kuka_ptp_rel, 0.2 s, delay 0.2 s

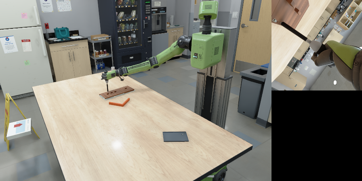R joints 16 51 48 14 -42, 566 -711 166, 52 -85 -3, 85 52 -3, 0, tips 35 64 102, 20 38 67, 5 37 66, -10 35 60. Torso joints 682. Base. Camera 1381 905 778, -55 -74 -40, -79 61 -4

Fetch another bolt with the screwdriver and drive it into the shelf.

PTP_REL {A1 -0.08, A2 0.04, A3 0.11, A4 -0.05, A5 0.06}
